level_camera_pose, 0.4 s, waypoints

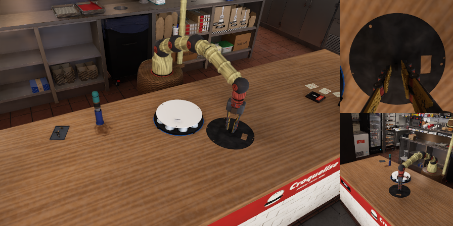R 380 949 1120, 0 100 0, 91 0 -42, 26. Base. Camera 988, 2 61 79, 100 -3 0
R595737530500600500591500458026 B500500500

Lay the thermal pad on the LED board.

R595741530
